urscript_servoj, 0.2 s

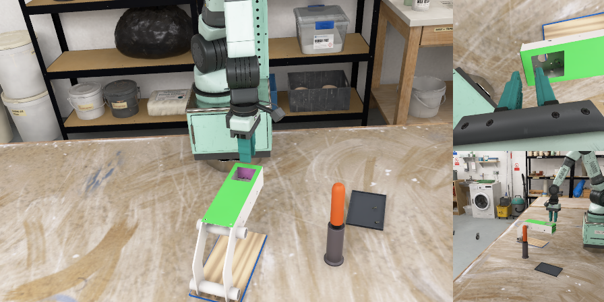R joints -30 20 -17 135 12 27 111, 319 57 976, 0 0 -100, 95 -30 0, 25. Camera 1247 88 1579, -84 -8 -54, -4 100 -8
servoj([-0.5256, 0.3457, -0.2925, 2.3505, 0.2143, 0.4711, 1.9352])
rq_move(187)

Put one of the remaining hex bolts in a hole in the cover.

servoj([-0.5322, 0.3441, -0.2937, 2.3479, 0.2130, 0.4752, 1.9421])
